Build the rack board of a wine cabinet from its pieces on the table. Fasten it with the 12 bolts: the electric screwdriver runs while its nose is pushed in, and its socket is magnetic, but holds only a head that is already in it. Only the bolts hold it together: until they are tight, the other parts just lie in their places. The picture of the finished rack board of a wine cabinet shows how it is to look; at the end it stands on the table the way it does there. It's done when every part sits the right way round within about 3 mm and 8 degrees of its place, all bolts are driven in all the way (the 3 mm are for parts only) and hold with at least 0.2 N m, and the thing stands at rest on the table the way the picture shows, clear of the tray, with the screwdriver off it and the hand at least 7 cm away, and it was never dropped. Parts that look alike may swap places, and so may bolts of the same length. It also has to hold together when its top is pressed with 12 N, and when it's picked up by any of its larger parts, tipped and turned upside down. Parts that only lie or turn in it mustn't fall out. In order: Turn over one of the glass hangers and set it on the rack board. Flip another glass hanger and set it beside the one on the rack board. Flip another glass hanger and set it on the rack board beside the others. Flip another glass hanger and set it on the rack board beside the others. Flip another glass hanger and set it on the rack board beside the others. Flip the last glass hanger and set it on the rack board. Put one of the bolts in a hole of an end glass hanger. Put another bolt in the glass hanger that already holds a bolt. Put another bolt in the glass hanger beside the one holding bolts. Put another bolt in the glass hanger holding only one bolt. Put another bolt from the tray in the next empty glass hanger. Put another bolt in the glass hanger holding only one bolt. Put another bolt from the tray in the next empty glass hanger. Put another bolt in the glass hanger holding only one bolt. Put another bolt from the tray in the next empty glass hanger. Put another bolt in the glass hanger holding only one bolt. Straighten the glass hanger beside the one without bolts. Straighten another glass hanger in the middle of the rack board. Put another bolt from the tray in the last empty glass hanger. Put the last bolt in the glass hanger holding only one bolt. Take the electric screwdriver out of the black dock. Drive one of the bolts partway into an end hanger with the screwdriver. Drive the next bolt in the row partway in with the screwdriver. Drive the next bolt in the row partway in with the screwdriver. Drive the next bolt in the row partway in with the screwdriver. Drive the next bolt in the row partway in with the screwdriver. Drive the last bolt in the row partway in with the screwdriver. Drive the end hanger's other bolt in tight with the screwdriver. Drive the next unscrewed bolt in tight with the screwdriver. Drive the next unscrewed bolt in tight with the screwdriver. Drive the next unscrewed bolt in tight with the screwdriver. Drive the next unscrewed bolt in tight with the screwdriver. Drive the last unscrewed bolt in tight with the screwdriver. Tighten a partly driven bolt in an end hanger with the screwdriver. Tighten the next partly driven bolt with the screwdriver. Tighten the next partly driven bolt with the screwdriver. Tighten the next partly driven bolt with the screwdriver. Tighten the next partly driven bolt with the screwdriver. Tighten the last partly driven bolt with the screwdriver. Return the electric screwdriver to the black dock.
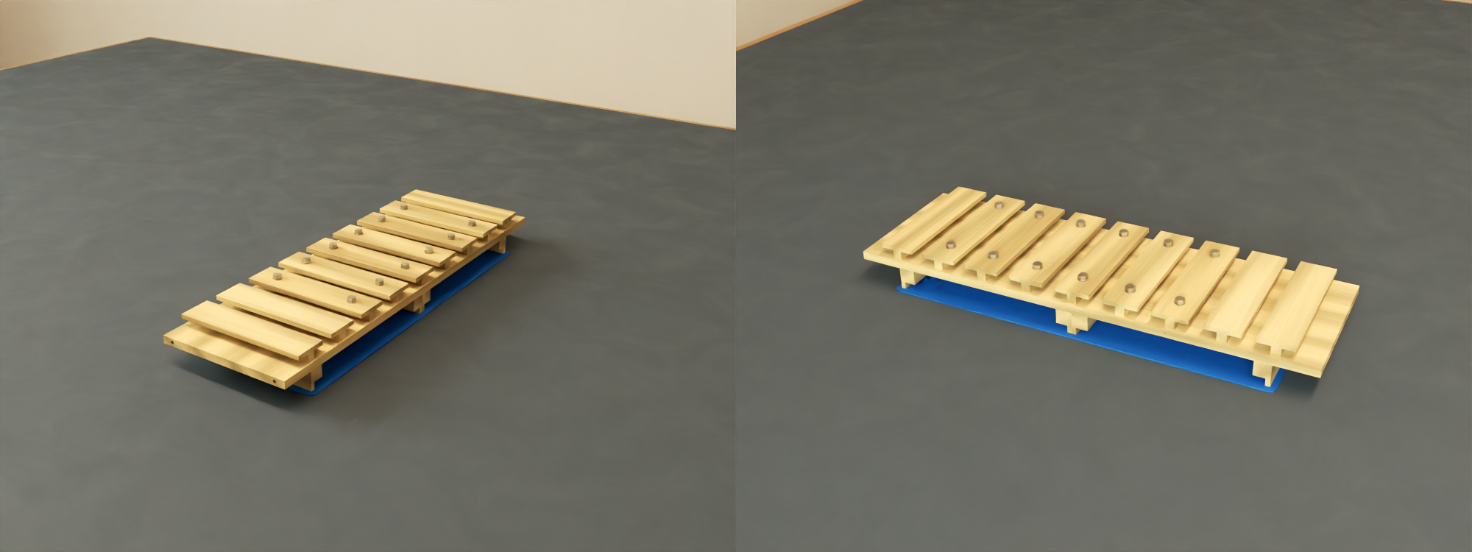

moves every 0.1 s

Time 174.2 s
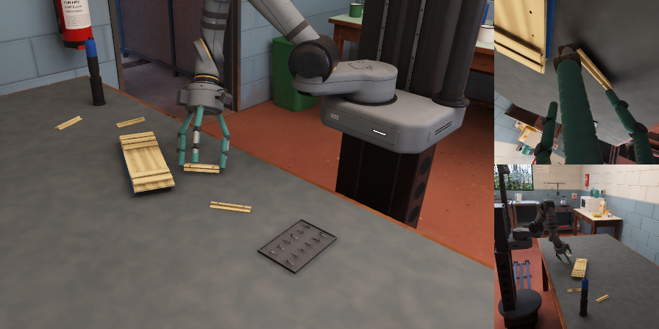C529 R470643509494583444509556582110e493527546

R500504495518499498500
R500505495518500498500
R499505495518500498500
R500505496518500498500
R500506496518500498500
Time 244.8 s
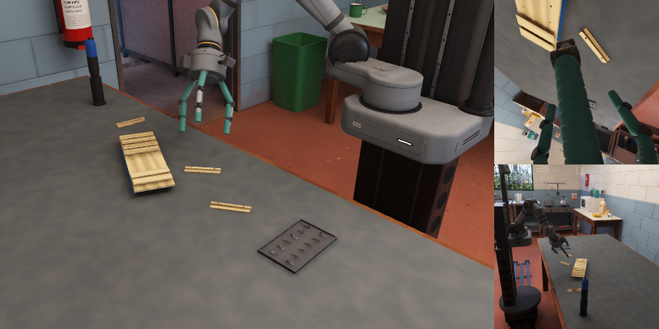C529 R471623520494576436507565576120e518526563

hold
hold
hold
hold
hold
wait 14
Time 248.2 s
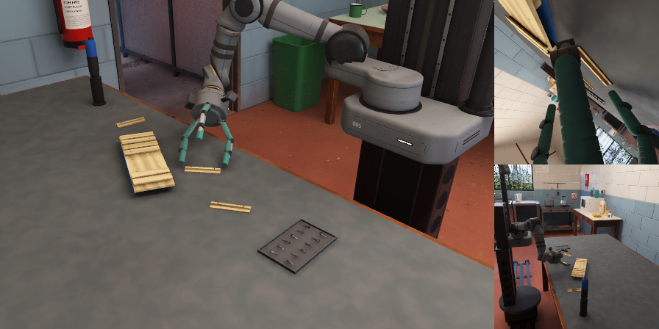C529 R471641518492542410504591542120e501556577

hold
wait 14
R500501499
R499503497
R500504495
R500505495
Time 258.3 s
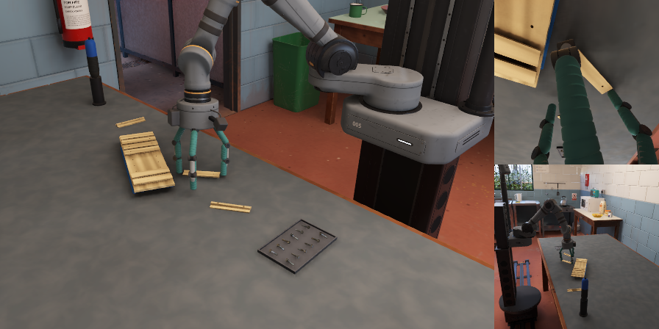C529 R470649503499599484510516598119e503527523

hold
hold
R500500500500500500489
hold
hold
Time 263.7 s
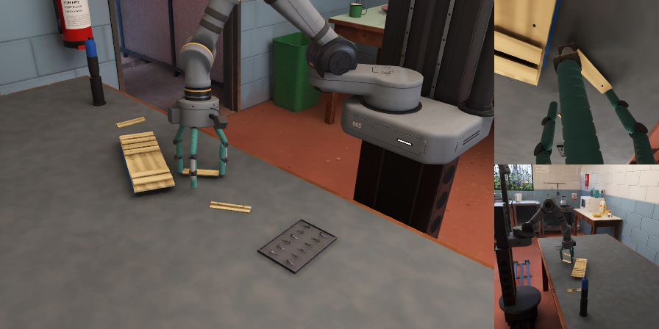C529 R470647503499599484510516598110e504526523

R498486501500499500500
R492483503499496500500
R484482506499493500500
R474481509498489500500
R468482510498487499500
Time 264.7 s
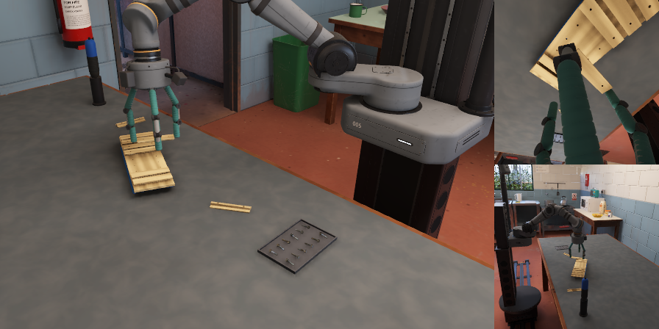C529 R441627514505598483473518595110e495535530

R473489510501492501500
R480493507501495501500
R487496504501498501500
hold
hold
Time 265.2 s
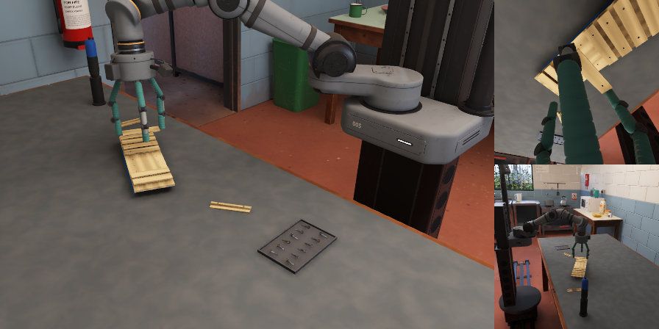C529 R434624516506599485467516593110e488544530

hold
hold
hold
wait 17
R500502500
R500507501
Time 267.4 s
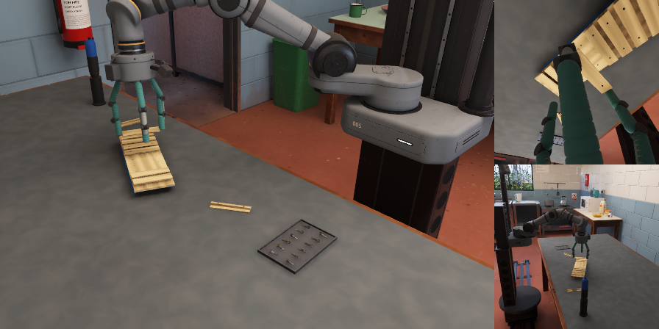C529 R434625516505599485467516593110e488544530

R500514502
R499523502500499500500
R500529502
R501528501
R501522501
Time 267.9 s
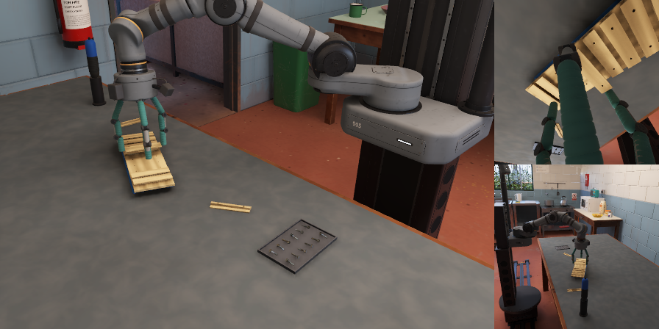C529 R434638517506599485466516593110e486548530

R500516499
R500510499
R500506499
hold
R500501500
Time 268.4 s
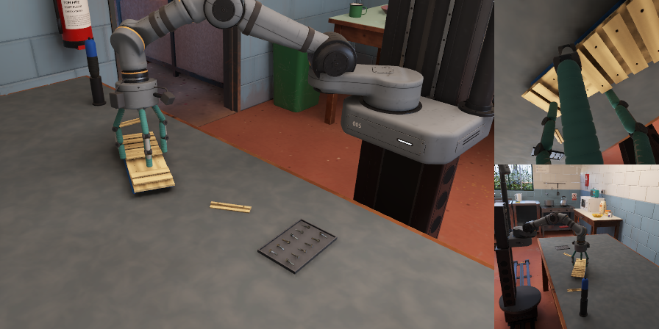C529 R434642517506599485466516593110e486549530

hold
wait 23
R500500500501500500500
hold
R500500499502501500500
hold
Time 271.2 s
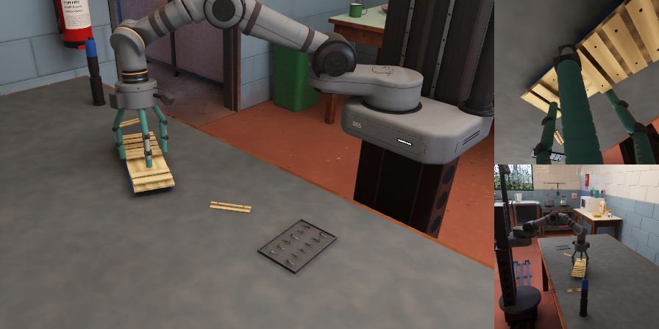C529 R434642517505599487467514593110e486549530

hold
hold
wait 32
R500500500498500500500
R501500501497500499500
R501500502497500499500
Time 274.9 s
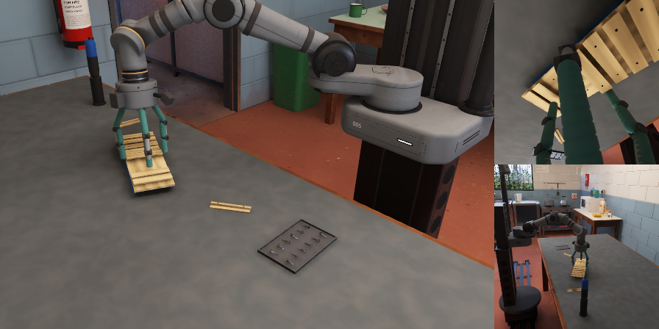C529 R434642517506599484467517593110e485549530

hold
hold
hold
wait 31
R499500499
hold
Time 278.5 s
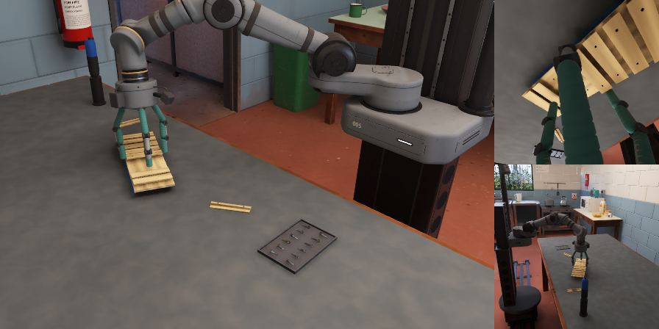C529 R434642517506598483467518593110e485550531

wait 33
R500501500
R500503500
R500503500
hold
hold
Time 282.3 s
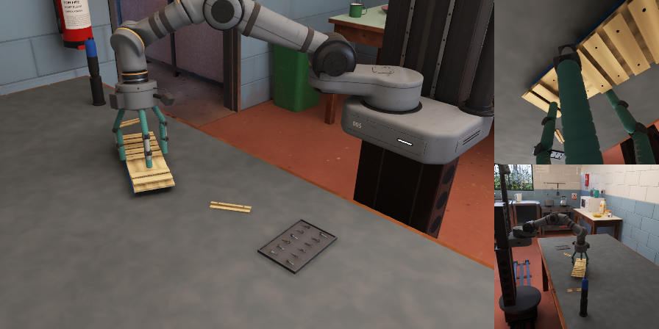C529 R434643517506598483467518593110e485550531

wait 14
R500501500500500500507
hold
hold
hold
hold
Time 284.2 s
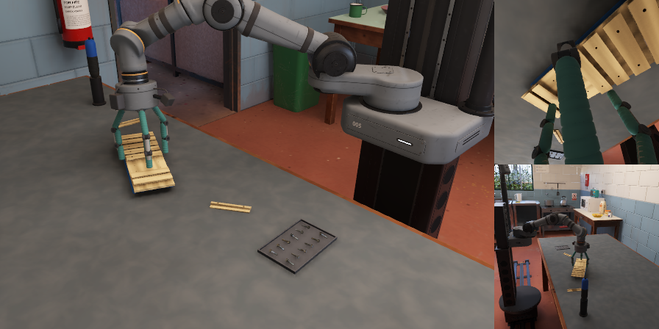C529 R434643517506598483467518593117e485550531

hold
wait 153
R500498500
R500496500
R500492502
R501488505500499500503
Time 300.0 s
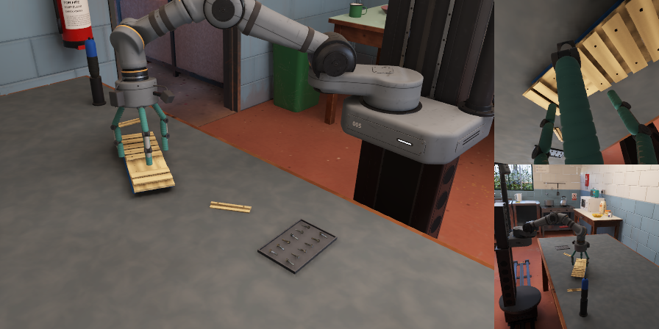C529 R434640517506598483467518593117e485550531

R504485512500497500500
R507485521500495500500
R509484531501492500500e508492520
R511483540501491500500
R512483545501490500500
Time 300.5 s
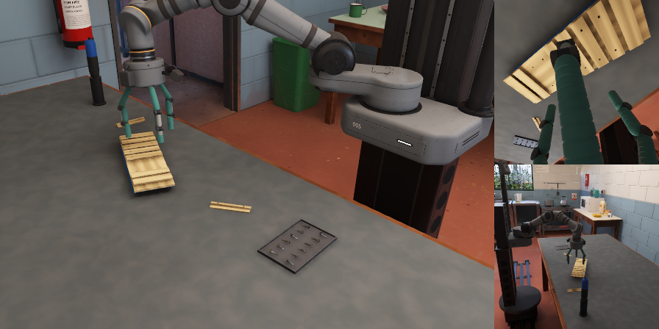C529 R438632533507599485455516588120e490544539

R513485546500489500500
R512488541500490499500
R510489537501492499500
R507493527501494500500
R506496518501495500500
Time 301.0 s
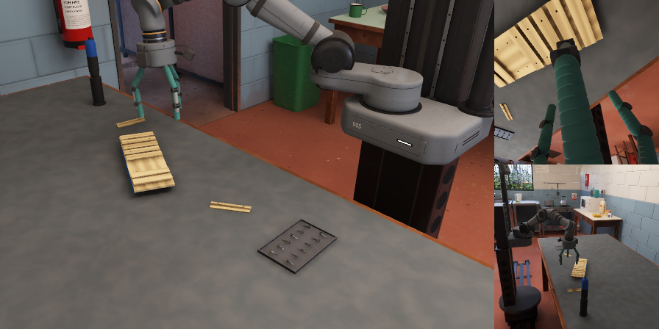C529 R444626552509599487442516580120e494541551

R504498509
hold
hold
hold
hold
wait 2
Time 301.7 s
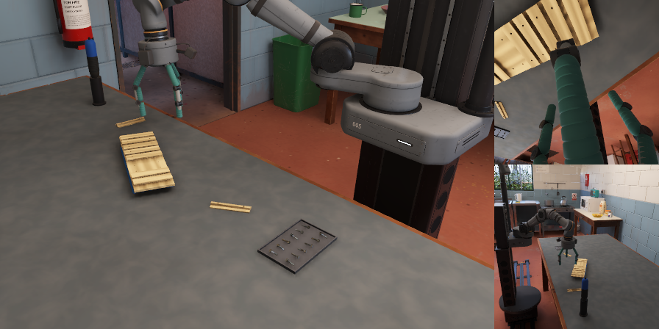C529 R444626553509599488441515579120e494540552

B500498500
B500490500
B501476500
B502461500
B502450499
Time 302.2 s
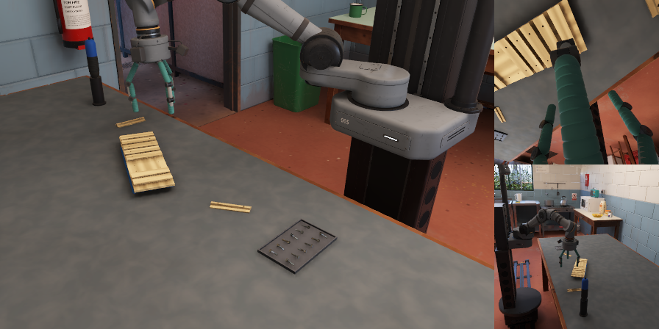C529 R436625561509599488441515579120e488540558

B502443499
B502440499
B502441500
B502447500
B501457500
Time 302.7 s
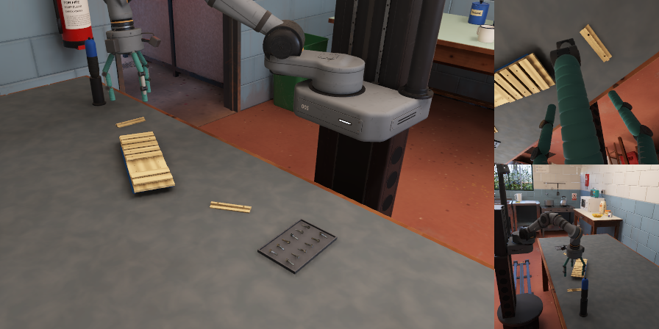C529 R414626584510599488441516579120e466540580

B501470499
R501499499 B501485500
hold
hold
hold
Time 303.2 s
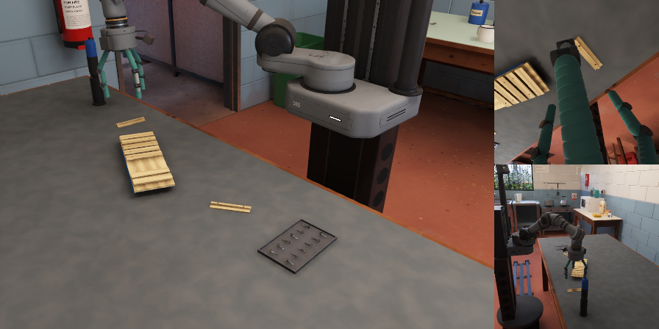C529 R411625587509599488441515579120e460541586

hold
hold
hold
hold
hold
hold
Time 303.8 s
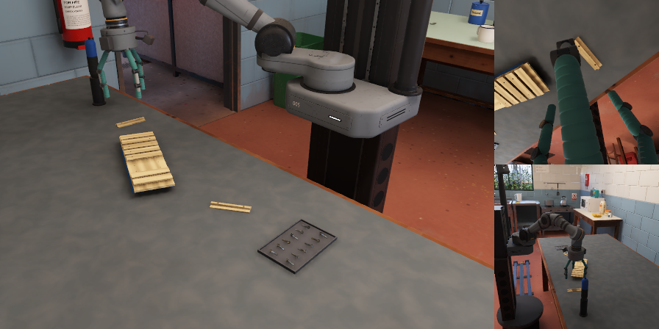C529 R410626588509599488441515579120e460541586

hold
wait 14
R501503500
R502510500
R502519500
R502531499
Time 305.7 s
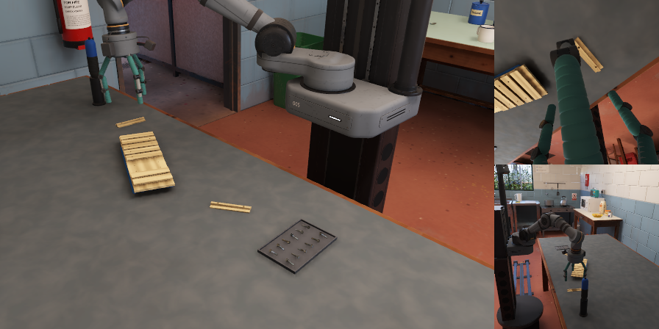C529 R411632588509599488441515579120e460541586

R502537499
R502534498
R501525499
R501515500
R500507500
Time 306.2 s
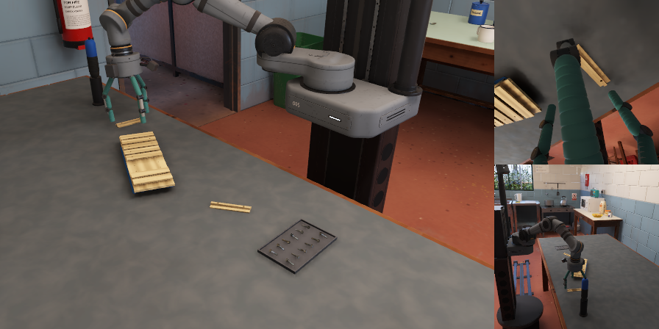C529 R412646587510599488441516579120e457547587

R500502500
hold
hold
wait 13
R500502500
R500505500
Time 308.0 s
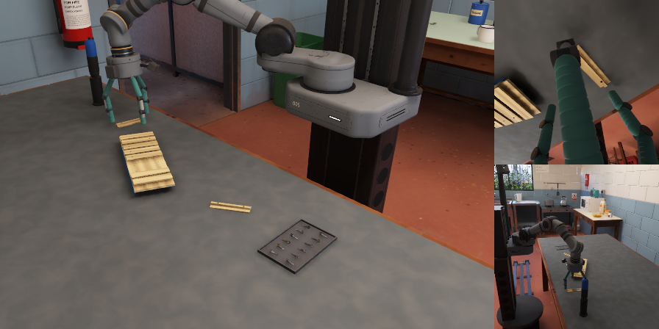C529 R412646587509599488441515579120e457547587

R499507500
R499507500
hold
R500502500
R500500499499500500487
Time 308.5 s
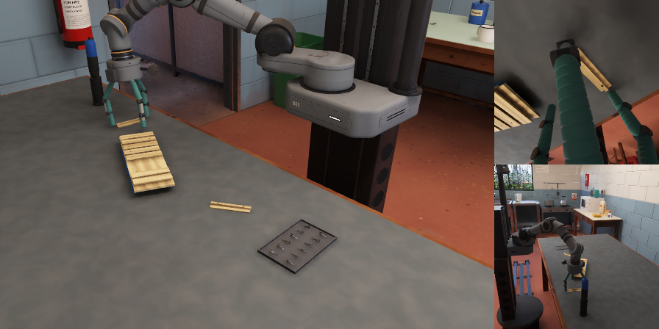C529 R412649587509599488441516579120e456548587

hold
R500500500500500500500
hold
hold
R500500500
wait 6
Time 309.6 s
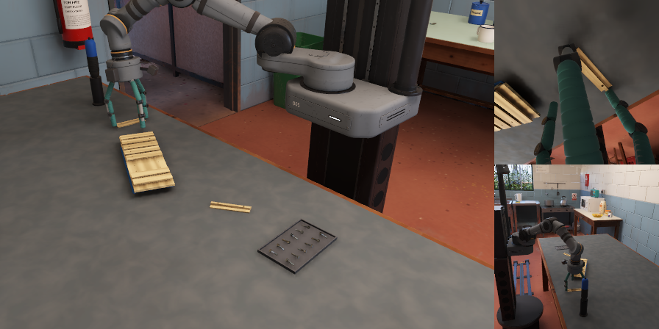C529 R412649587510599487441516579110e456548587

R500498500
R500497500500501500500
R499496499500505500500
R498496498500511500500
R496496497500519500500
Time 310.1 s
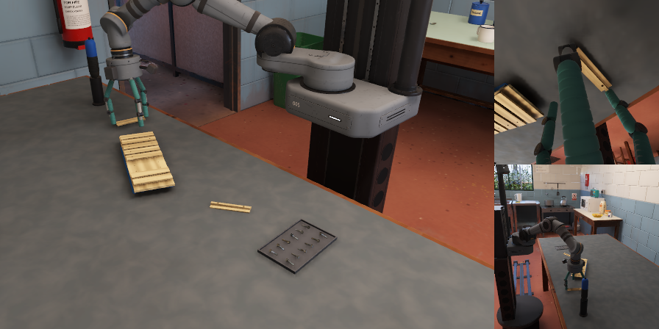C529 R411647587508599487447516584110e456547587

R493496497500527500500
R491498497500533500500
R490499498500537500500
R489499499500538500500
R490499501500539500500
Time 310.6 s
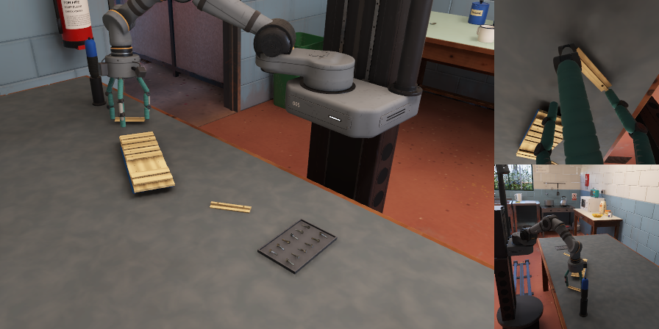C529 R406646585500599484505516599110e457545586

R489500502500539501500
R490500503500538501500
R491500505500536500500
R492500505500533500500
R495502504501526500500
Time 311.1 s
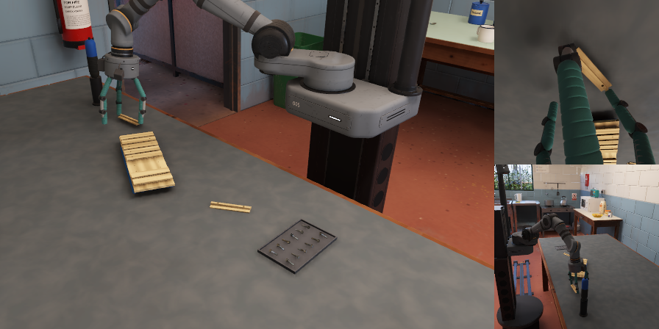C529 R401646587490599488567516573110e458542584

R497503503501518500500
R499504502500509500500
R500505502500504500500
R500504501
R500502500
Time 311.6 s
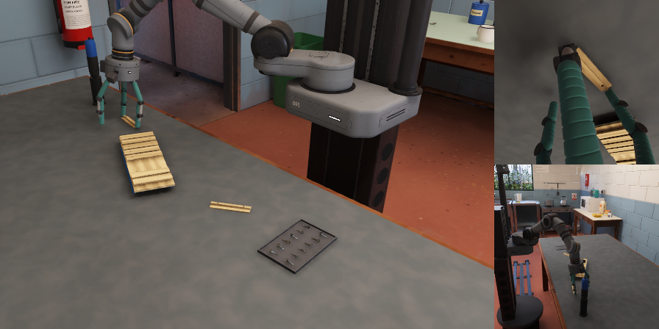C529 R401648588488599491579515559110e457543583

hold
R500500500500499500510
hold
hold
hold
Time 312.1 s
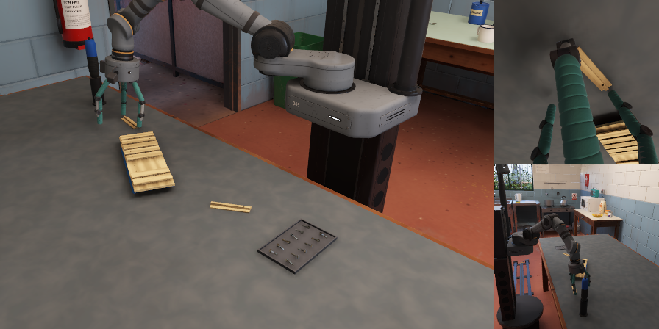C529 R401648588488599491579515560120e457543583

hold
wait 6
R500500500499500501500
R501498500498500503500
R502496501495500507500
R503495502492500510500e515487521
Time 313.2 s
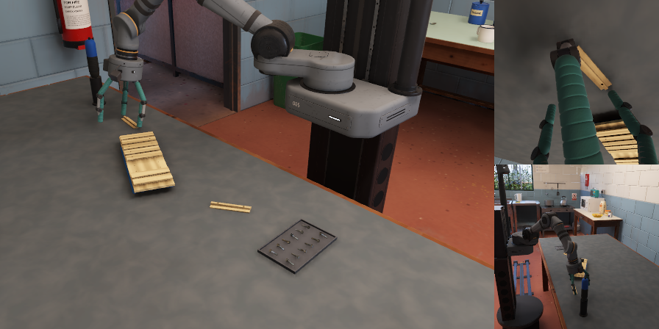C529 R401647588481597486577524559120e459540585

R503494504490500513500
R504492504488500515500
R504491504486500517500
R505490505486500518500
R506490506485500518500
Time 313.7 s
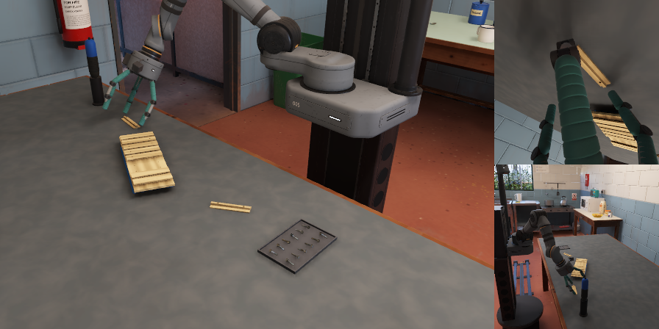C529 R403644590457585468567553551120e469535600

R505491505485500518500
R505491505486500519500
R505491505486500519500
R505493506486500518500
R504496505488500515500
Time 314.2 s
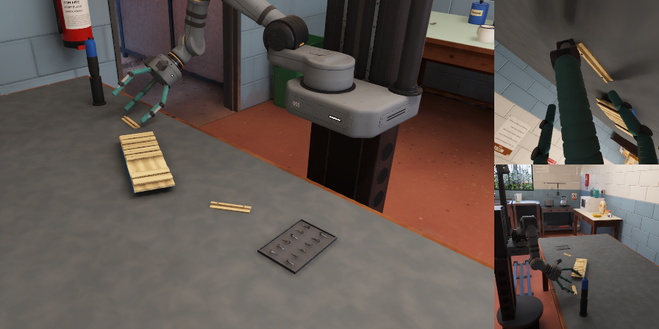C529 R406639593432553449542585532120e474543618

R502499503491500511500
R501503501494500508500
R500505500496500505500
R500505500
R499503499
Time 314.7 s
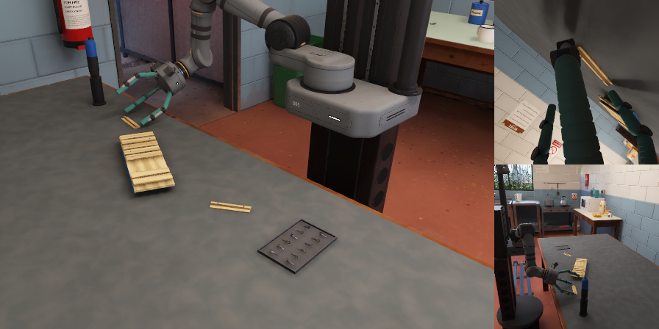C529 R406640593427542445533591525120e473553625

hold
hold
hold
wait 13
R500502499
R498503498
